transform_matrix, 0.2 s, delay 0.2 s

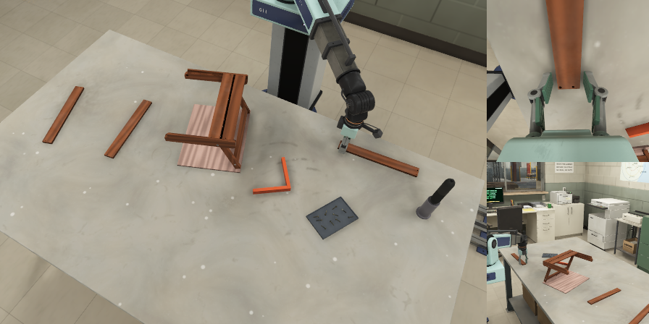R 445 442 16, 0 0 -100, 100 7 0, 50. Base. Camera 1374 528 1177, -48 -27 -83, -49 87 0
matrix: -0.068 0.998 0.001 0.445 0.998 0.068 0.002 0.442 0.002 0.001 -1.000 0.016; gripper: 0.050
base: 0.000 0.000 0.000

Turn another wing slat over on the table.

gripper: 0.036
